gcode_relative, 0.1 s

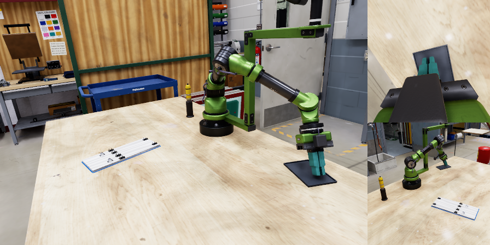R -36 547 27, 15 39 -91, 93 -36 0, 6. Camera 621 1013 473, -38 -86 -33, -90 43 -8

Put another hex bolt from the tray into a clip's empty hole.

G91 G1 X-0.2 Y-1.1 Z1.3 A0.0 B0.0 C-1.3 S5.2
